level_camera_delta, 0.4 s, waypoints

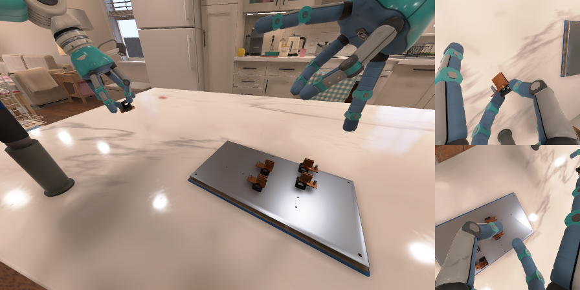R 120 47 210, -62 79 2, 14 9 99, 22, tips 0 -18 123, 96 0 108, 0 18 124, -93 0 112. L -256 122 396, 41 91 3, 89 -41 21, 13, tips 0 12 123, 77 0 122, 0 -15 123, -76 0 122. Base. Camera 253, 0 56 83, 100 0 0

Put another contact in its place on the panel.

R509473502446561526501t500500500i501500500m500500500r496500497 L570482475538573476487t500484490i500500500m500524486r500500500 B500500500
